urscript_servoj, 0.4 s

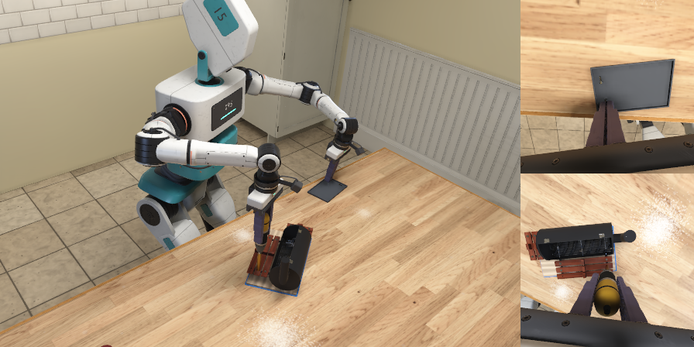R joints 125 55 -122 90 -70 88 29, 482 -352 184, 0 0 -100, 1 -100 0, 36. L joints 71 46 -75 89 -98 99 33, 463 274 17, -17 2 -99, -14 -99 0, 2. Torso joints 279. Base. Camera 935 -1310 1094, -37 75 -55, 88 48 6
servoj([2.1841, 0.9540, -2.1267, 1.5763, -1.2273, 1.5371, 0.5111]) # right
rq_move(184) # right
servoj([1.2337, 0.8032, -1.3084, 1.5511, -1.7062, 1.7255, 0.5827]) # left
rq_move(252) # left
set_torso([0.279])
set_base([0.000, 0.000, 0.0000])

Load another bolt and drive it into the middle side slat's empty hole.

servoj([2.1853, 0.9570, -2.1266, 1.5834, -1.2311, 1.5338, 0.5230]) # right
rq_move(203) # right
servoj([1.2331, 0.8017, -1.3092, 1.5481, -1.7064, 1.7254, 0.5815]) # left
rq_move(255) # left
set_base([0.000, 0.000, 0.0003])
